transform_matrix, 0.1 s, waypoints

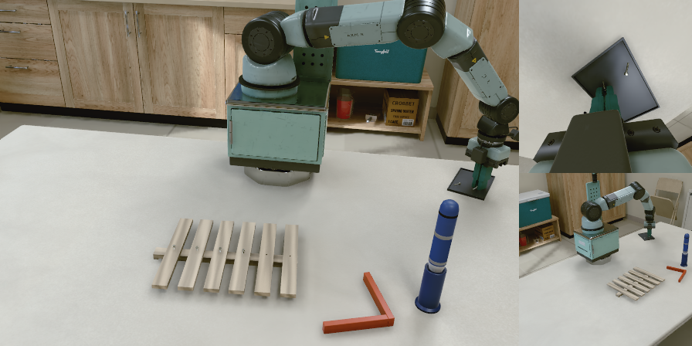R 2 554 15, 0 0 -100, -74 -67 0, 6. Camera 1276 149 682, -87 -14 -47, -16 99 1
matrix: 0.670 -0.742 0.002 0.002 -0.742 -0.670 0.002 0.554 0.000 -0.003 -1.000 0.015; gripper: 0.006

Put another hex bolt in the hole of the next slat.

matrix: 0.677 -0.736 0.002 0.002 -0.736 -0.677 0.003 0.554 -0.001 -0.003 -1.000 0.017; gripper: 0.000
